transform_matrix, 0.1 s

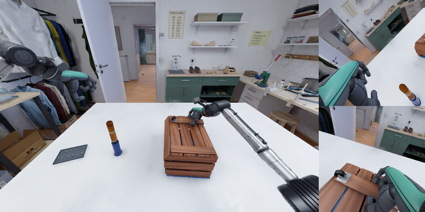R 660 -181 926, 2 40 -91, 100 -5 0, 20, tips 17 22 107, 17 69 108, 6 45 63, -10 43 56, -22 42 51. L 568 306 1138, 17 -5 -98, -95 25 -18, 25, tips 16 -19 107, 16 -75 108, 7 -44 74, -10 -40 66, -21 -39 60. Base. Head 0 23. Camera 146 0 1329, 87 0 -49, 0 -100 0
right matrix: 0.047 0.999 0.024 0.660 0.913 -0.053 0.404 -0.181 0.405 0.003 -0.914 0.926; gripper: 0.020; thumb: 0.017 0.022 0.107; index: 0.017 0.069 0.108; middle: 0.006 0.045 0.063; ring: -0.010 0.043 0.056; little: -0.022 0.042 0.051
left matrix: -0.253 -0.952 0.172 0.568 -0.967 0.249 -0.047 0.306 0.002 -0.178 -0.984 1.138; gripper: 0.025; thumb: 0.016 -0.019 0.107; index: 0.016 -0.075 0.108; middle: 0.007 -0.044 0.074; ring: -0.010 -0.040 0.066; little: -0.021 -0.039 0.060
base: 0.000 0.000 0.000
head: 0.000 0.400

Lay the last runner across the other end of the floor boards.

right matrix: 0.047 0.999 0.021 0.657 0.913 -0.051 0.406 -0.181 0.406 0.000 -0.914 0.921; gripper: 0.005; thumb: 0.017 0.026 0.106; index: 0.017 0.065 0.106; little: -0.021 0.042 0.051
left matrix: -0.253 -0.952 0.172 0.568 -0.967 0.249 -0.046 0.306 0.001 -0.178 -0.984 1.138; middle: 0.007 -0.044 0.073
